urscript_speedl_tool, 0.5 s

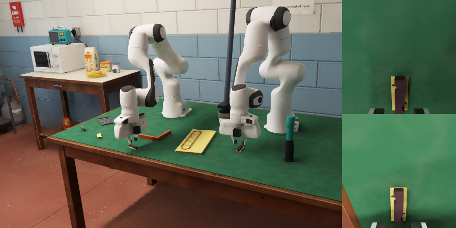R -248 682 1732, 0 100 0, 70 0 71, 27. L 297 688 1627, 0 100 0, 88 -1 -48, 32. Camera 729, -2 30 95, 100 7 0

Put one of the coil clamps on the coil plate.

speedl(in_tool([-0.001, 0.000, 0.010, 0.00, 0.00, 0.00]), a=5) # right
rq_move(169) # right
speedl(in_tool([0.000, 0.000, 0.000, 0.00, 0.00, 0.00]), a=5) # left
rq_move(169) # left
